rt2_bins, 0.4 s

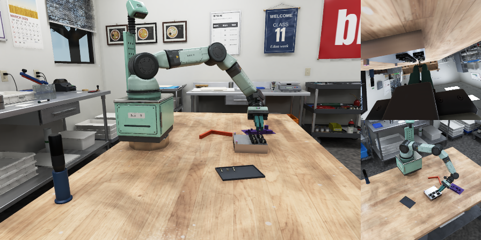R 525 76 87, 4 -85 -52, 100 5 0, 8. Camera 391 -1065 372, -21 95 -22, 98 21 -2

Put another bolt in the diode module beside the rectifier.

0 128 128 120 128 128 128 254
